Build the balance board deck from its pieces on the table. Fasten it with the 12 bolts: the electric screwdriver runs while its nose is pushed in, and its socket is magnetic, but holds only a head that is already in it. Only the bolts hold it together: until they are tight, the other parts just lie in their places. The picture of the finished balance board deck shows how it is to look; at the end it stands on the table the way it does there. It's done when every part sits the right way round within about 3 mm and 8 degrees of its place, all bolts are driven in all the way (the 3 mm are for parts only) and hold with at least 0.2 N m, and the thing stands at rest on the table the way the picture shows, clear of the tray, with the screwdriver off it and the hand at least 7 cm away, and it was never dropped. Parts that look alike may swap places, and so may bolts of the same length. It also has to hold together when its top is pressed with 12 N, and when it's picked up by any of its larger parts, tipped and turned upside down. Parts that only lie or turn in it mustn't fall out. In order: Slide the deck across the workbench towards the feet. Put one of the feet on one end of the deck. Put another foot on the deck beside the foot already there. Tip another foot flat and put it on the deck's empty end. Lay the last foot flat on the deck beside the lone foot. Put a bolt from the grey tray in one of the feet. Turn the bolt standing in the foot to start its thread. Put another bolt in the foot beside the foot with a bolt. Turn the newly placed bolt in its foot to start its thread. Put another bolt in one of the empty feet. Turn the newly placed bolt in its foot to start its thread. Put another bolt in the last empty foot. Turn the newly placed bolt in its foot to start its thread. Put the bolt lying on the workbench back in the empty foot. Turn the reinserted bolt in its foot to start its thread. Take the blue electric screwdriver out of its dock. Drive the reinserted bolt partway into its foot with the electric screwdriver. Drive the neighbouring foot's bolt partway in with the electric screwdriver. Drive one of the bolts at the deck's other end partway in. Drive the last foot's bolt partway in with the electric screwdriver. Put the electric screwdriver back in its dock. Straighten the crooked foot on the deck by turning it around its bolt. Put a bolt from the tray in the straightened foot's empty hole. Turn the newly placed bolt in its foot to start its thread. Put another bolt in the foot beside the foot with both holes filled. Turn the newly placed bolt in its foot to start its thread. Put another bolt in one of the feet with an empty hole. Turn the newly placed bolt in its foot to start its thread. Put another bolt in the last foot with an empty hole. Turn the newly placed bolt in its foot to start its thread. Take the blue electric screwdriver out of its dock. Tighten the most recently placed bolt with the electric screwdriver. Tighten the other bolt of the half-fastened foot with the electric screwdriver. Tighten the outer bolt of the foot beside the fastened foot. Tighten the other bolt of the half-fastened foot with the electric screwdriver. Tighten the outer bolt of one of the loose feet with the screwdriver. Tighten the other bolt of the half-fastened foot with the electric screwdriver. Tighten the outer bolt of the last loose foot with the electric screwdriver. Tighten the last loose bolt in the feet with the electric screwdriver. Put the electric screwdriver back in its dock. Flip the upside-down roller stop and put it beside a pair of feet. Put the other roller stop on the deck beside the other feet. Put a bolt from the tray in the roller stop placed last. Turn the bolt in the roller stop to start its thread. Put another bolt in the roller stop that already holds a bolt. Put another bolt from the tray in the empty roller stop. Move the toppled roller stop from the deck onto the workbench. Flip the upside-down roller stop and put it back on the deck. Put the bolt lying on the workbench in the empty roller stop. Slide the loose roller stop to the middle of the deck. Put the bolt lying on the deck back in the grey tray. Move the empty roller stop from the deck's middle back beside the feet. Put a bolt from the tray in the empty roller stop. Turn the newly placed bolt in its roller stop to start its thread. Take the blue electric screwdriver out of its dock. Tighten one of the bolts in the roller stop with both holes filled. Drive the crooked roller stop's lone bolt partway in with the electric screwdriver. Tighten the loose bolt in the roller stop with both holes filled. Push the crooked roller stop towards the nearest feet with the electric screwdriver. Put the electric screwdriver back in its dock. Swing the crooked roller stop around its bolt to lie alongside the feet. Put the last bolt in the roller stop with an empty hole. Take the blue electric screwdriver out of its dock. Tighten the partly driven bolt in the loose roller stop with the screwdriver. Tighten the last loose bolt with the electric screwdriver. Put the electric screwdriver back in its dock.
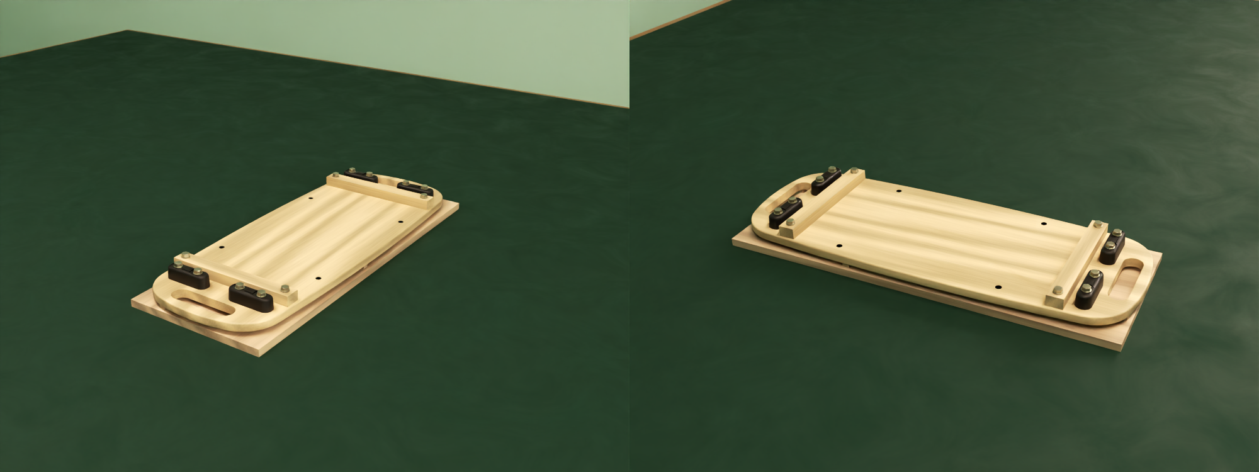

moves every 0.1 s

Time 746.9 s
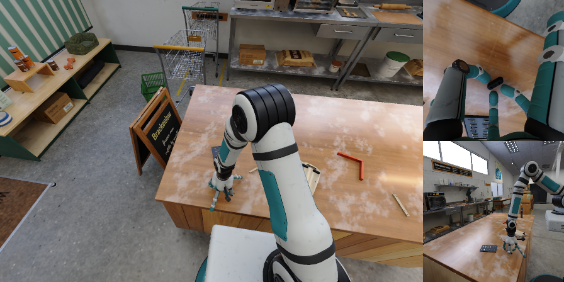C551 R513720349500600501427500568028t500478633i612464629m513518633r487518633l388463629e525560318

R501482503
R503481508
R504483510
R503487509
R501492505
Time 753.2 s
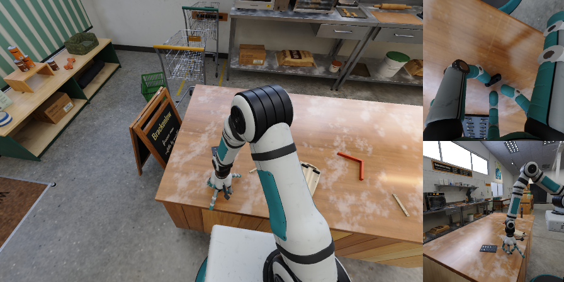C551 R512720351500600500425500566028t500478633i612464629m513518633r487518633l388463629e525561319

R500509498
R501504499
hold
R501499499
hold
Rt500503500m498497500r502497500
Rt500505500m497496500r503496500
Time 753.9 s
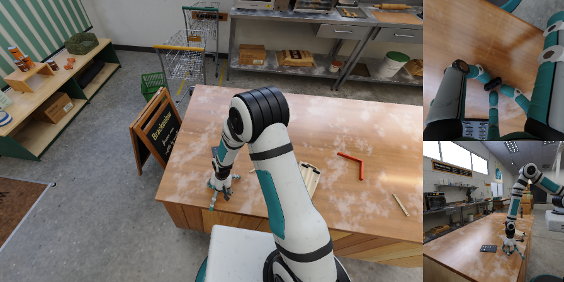C551 R511723351500600500425500566027t500478633i612464629m513517633r487518633l388463629e524563320

Rt500505500m497496500r503496500
Rt500505500m497496500r503496500
Rt500505500m497496500r503496500
Rt500505500m497496500r503496500
Rt500505500m497496500r503495500
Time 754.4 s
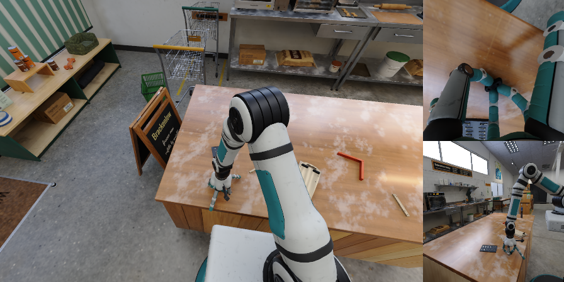C551 R511723351500600500425500566012t500486633i612464629m508511633r492512633l388463629e524563320

Rt500501499m499499499r500499499
Rt500503497i497501503m498498497r501498497l503501503
Rt500504496i494502505m498497496r502497496l506502505
hold
Ri494502505m498496498l506502505
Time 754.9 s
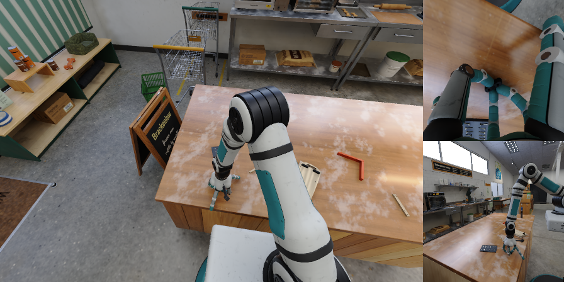C551 R511723351500600500425500566010t500487632i608465634m508511632r492511632l392465633e524563320

Ri494502505l506502505
Ri494502505l506502505
R501497499i494502504m498496497l506502505
R504488498i494502504l506502505
R509478497i494502504l506502505
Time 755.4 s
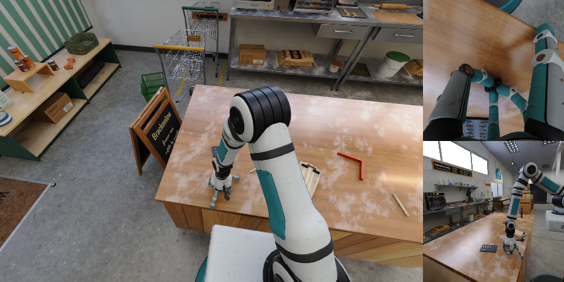C551 R512722351500600500425500566010t500487632i601467639m507511633r492511632l396466637e525562319

R518470495500501501500i494502504
R528469493500505500500i494502503
R537478491500515500500i496501502
R544489490500526500500i497501501
R550495490500532500500i497501502
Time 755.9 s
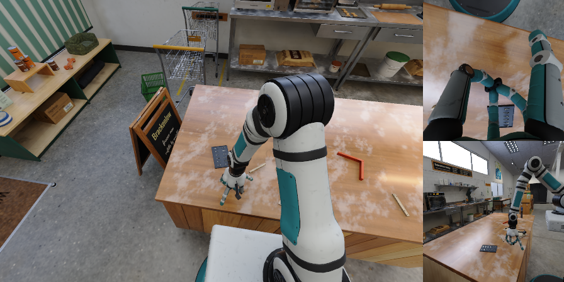C551 R528709347499600500441500581010t500487632i593470643m507511633r492511632l400468640e537550313

R552498490500535500500i496501502
R552498488500536499500
R552498487500536499500i499500500
R553499487500536499500i499500500
R554500486500536500500
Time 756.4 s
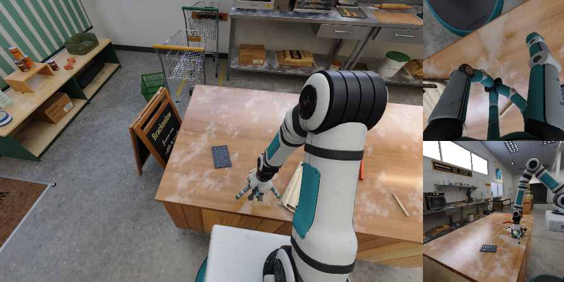C551 R556708341499600500504500600010t500487632i590471645m507511633r492511632l400468640e555548311

R553500487500536500500
R551501488500534499500
R547503489499528499500
R543504490499521499500
R536505492500511499500
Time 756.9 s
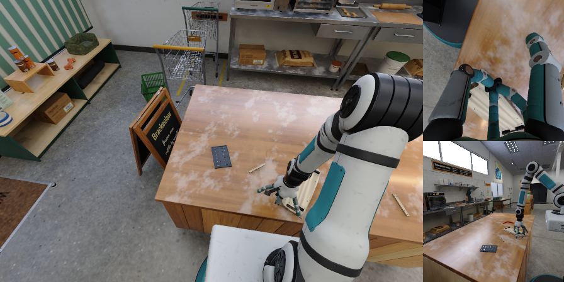C551 R582709335499600500557501582010t500487632i589471645m507511633r492511632l400468640e572549308

R529506493m499495497
R520505495
R512502497
R505500498
hold
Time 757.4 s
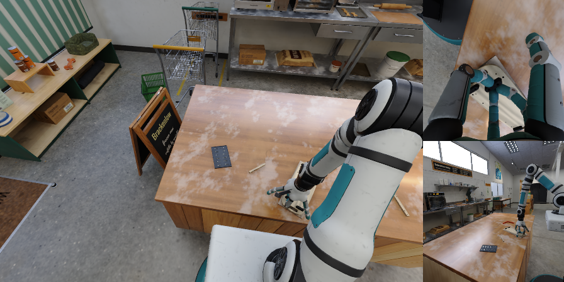C551 R591712333500600500559500581010t500487632i589471645m508511633r493511632l400468640e578551308

hold
hold
hold
R500500500500501500500t500503498r501496498
hold
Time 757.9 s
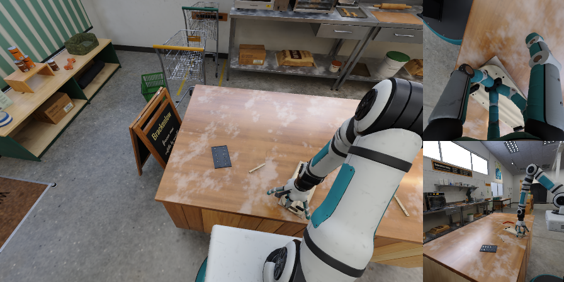C551 R592712333500600500559500580010t500487632i589471645m508511633r492511632l400468640e578551308

R501499499
Rt500504498
R500499499
hold
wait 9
R500501499
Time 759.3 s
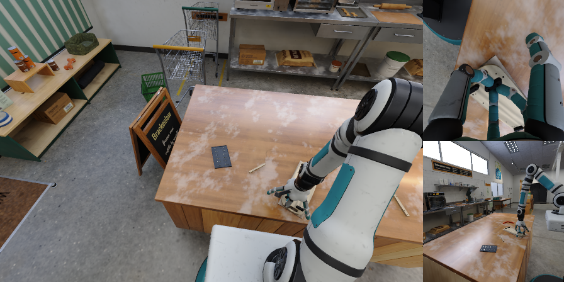C551 R592712333500600500560500580010t500487633i589471645m507510633r492511632l400468640e578551308

R501509499
R501516499500501500500
R501515500
R500510500
R500504499
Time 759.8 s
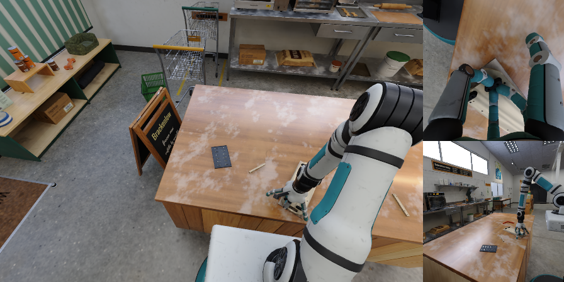C551 R592718334500600500560500580010t500487633i589471645m507510633r492511632l400468640e581556312

Rr501497498
hold
hold
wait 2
R500501499
R500502499
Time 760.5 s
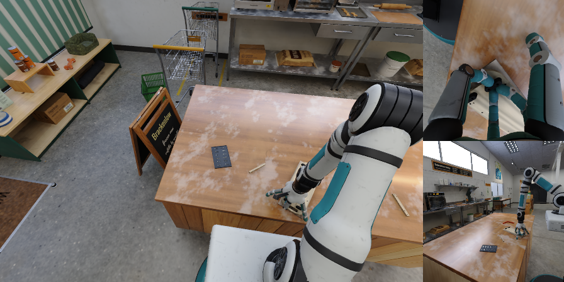C551 R592719333500600500560500580010t500487633i589471645m507510633r492511632l400468640e581557313

hold
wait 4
Rt500502499m499497498r501498499
Rt500501500m500499500r500499500
Rt500499500m500501500r500501500
Rm501501500r499501500
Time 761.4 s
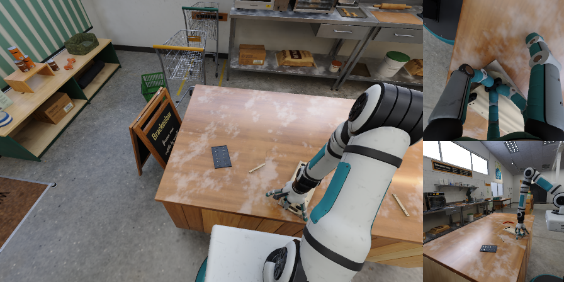C551 R592719334500600500560500580010t500487633i589471645m507510633r492511633l400468640e581557313

Rt500499500m501501500
Rt500498500m501501500r499501500
Rt500495500m503504500r497504500
Rt500492500i510497495m505506500r495506500l495498496
Rt500493500i513496492r496505500l493498495
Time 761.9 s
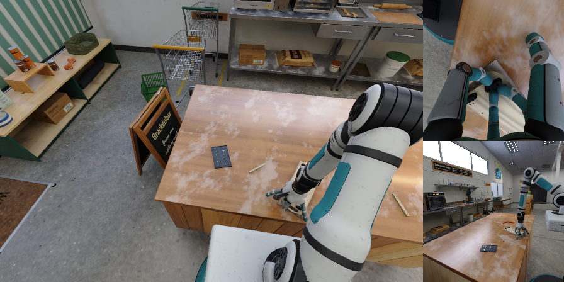C551 R592719334500600500560500580016t500484632i589471645m509513632r491513632l400468640e581557313

Rt500494500i516495490m502503500r498502500l493498495
R500497499t500495501i513496491m501502501r499502501l493498494
R501490498t500497501i511496491l495498495
R502483497500501500500t500501500i507498494l494498494
R504478495i505499496m501501500l493498493
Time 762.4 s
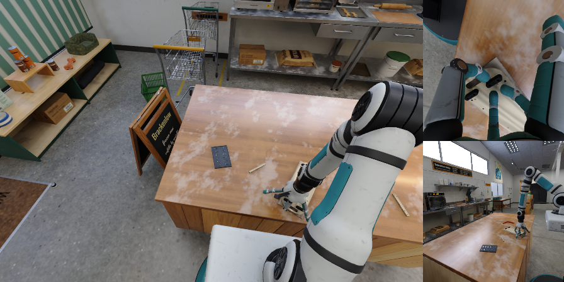C551 R592715333500600500561500579029t500476633i610464632m512517633r488518633l393465635e580554310

R506478493i503499498
R505483494t500501500l493498494
R503490496l496499496
Rl496499496
R501498499i501500499l497499497
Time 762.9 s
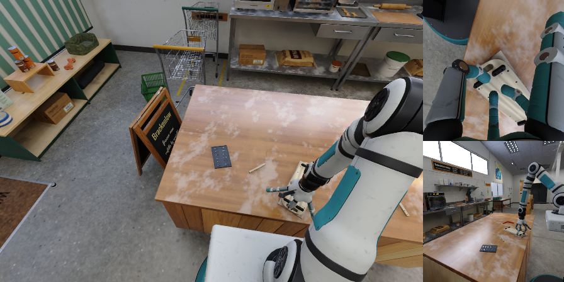C551 R594708331500600500561500579028t500478632i612464630m513518633r487518633l389464631e579548304

hold
hold
hold
Ri502499498
hold
hold
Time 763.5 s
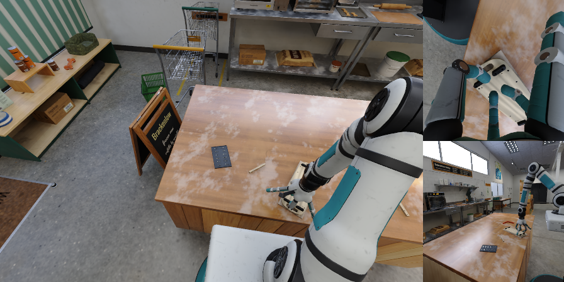C551 R594708331500600500561500579028t500478632i613463629m513518633r487518633l388464630e579548304

Ri501500499
hold
hold
hold
Ri502499498
hold
hold
Ri501500499
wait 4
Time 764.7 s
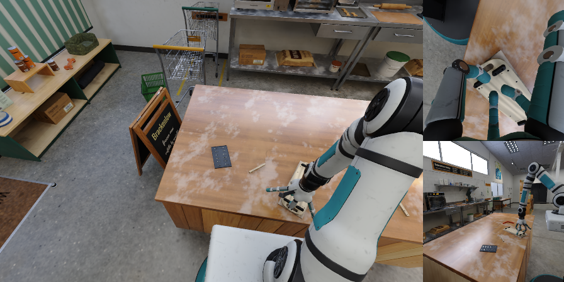C551 R594708331500600500561500579028t500478632i613463629m513518633r487518633l388464630e579548304

hold
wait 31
R490498506t500503500m498497500r502497500l499499499
R472495517501502500500t500505500m497496500r503496500
R459493525501503500500m497496500
R455494527500503500500t500502499i499500501m499498499r501498499
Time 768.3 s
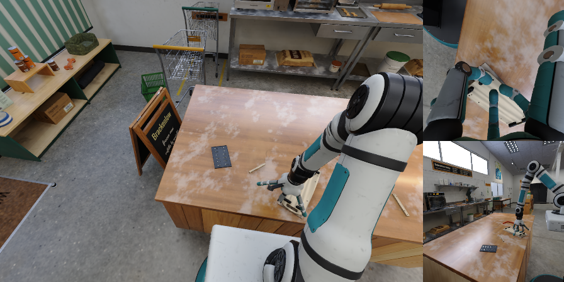C551 R582706339500600500563499577019t500482632i613463629m511515633r490514633l388463630e571547306

R455494528500503500500t500507495i496501504m495494495r505493495l502501502
R455494529t500512491i494502505m493490491r507490491l505502505
R455494529500502501500i494502506m494491493l508503507
R455493528500503501500t500495505i503499497m502503504r497504504l498499498
R456492527501503501500r497507506
